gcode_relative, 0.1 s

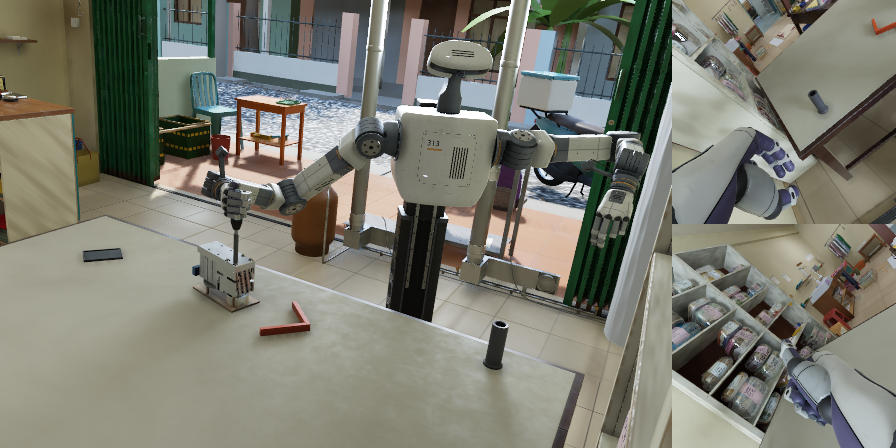R 401 -519 324, 39 92 2, 92 -39 5, 0, tips 56 100 78, 22 38 71, 5 34 67, -11 35 71, -29 45 76. L 402 369 283, 0 0 -100, -82 57 0, 16, tips 15 -31 124, 23 -62 125, 6 -62 125, -10 -40 66, -21 -39 60. Base. Camera 1807 -383 778, -94 4 -34, 1 100 9

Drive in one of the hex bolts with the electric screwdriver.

T1 G91 G1 X0.3 Y0.4 Z-3.3
T2 G91 G1 X0.0 Y0.0 Z0.0 A0.0 B0.0 C0.0 S16.2
